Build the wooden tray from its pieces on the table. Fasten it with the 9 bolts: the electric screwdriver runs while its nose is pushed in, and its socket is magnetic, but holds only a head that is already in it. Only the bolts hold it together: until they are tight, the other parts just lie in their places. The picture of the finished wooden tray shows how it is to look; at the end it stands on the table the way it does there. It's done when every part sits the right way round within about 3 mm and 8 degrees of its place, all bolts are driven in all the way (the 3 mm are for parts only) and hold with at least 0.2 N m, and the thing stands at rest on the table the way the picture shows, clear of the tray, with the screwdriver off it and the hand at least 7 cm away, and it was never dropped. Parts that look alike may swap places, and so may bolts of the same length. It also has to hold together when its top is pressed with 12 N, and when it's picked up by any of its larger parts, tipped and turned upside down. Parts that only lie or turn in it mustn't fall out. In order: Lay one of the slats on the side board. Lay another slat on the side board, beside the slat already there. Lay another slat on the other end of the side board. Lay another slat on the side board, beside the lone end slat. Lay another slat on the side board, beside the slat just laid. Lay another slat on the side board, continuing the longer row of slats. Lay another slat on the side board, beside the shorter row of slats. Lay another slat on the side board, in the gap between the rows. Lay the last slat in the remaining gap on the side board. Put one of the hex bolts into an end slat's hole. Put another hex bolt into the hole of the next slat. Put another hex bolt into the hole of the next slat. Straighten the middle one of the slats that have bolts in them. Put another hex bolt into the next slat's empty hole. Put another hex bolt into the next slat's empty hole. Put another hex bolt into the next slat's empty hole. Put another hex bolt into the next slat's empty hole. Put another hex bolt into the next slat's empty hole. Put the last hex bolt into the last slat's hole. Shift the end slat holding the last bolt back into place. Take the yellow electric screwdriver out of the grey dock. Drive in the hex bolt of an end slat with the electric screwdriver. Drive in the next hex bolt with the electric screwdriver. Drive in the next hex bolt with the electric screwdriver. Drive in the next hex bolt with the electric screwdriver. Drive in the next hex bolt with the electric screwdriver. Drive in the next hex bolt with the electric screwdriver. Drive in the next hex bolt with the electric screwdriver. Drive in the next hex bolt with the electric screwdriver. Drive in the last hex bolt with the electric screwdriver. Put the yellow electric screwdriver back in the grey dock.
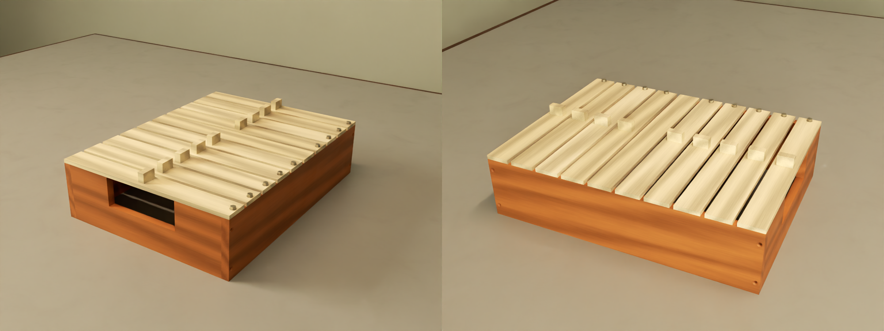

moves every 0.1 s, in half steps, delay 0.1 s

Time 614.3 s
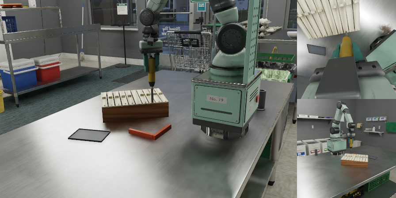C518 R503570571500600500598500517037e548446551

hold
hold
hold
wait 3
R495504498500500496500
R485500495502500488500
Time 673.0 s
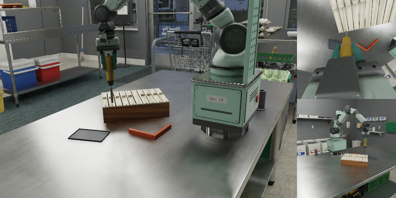C518 R457565563501600501599499517037e523461545

hold
hold
R500502500
R500508500
R500512500
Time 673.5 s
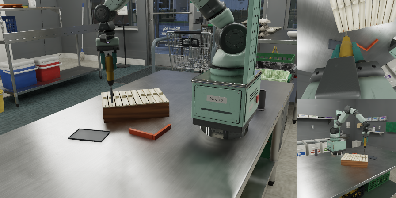C518 R457565563501600501599499517037e523461546

R500510500
R500508500
R502508499
R504512498
R504514498
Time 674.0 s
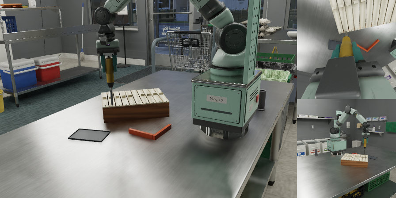C518 R457567563500600501599500517037e522462546

R504512498
hold
R502508499
hold
hold
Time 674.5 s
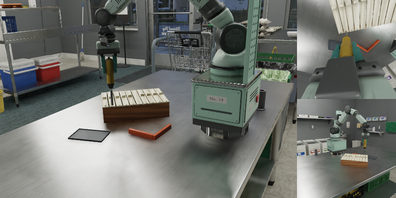C518 R457568562500600501599500517037e522462546

hold
hold
hold
hold
hold
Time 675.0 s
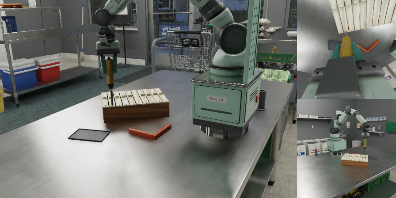C518 R457568562500600501599500517037e522462545

hold
hold
hold
hold
hold
